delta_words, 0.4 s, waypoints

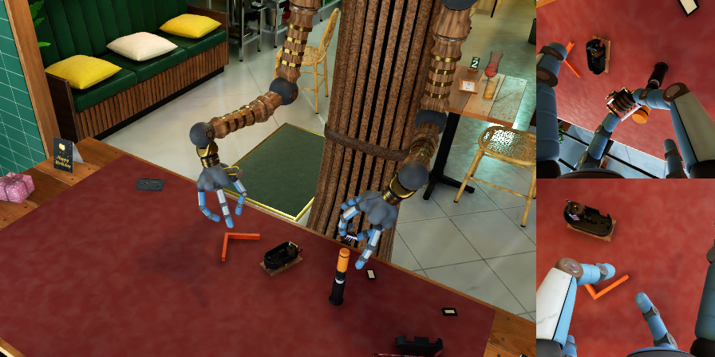R -97 1059 1262, 29 91 -29, -94 22 -25, 52, tips 0 -36 179, 146 0 157, 0 36 178, -146 0 157. L 300 1011 1125, -47 88 10, 88 45 14, 37, tips 0 29 179, 116 0 177, 0 -28 179, -115 0 177. Base. Camera 1267, 2 58 81, 100 -4 0

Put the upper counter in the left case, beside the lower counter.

R right 45 up 7 near 20 tipnear 17 ccw 24 tipleft 2 open 1t500500500i500500500m500500500r500500500 L left 101 away 13 tipnear 6 cw 18 tipleft 12 close 15t500490496i500500500m500515493r499500500 B500500500
